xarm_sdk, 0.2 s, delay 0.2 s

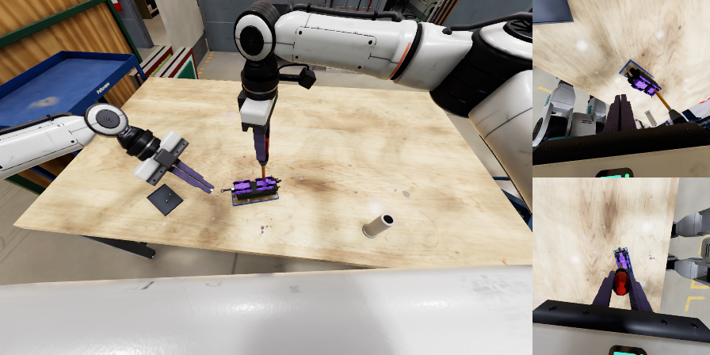R 469 -6 225, 0 -1 -100, -96 26 0, 30. L 407 156 142, -15 -58 -80, 81 -53 23, 2. Base. Head -2 56. Camera 140 -3 583, 56 -2 -83, -4 -100 0
right.set_servo_cartesian([468.9, -5.5, 224.6, 179.9, -0.5, -105.3])
right.set_gripper_position(201)
left.set_servo_cartesian([407.4, 156.4, 141.7, 163.8, 33.3, 47.8])
left.set_gripper_position(12)
base.move(0.0, 0.0, 0.0)
head.move(-2.1, 56.1)

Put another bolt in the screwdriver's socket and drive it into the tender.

right.set_servo_cartesian([468.9, -5.5, 218.3, 179.8, -0.4, -105.3])
right.set_gripper_position(135)
left.set_servo_cartesian([398.6, 127.0, 118.0, 169.7, 44.6, 63.2])
left.set_gripper_position(0)
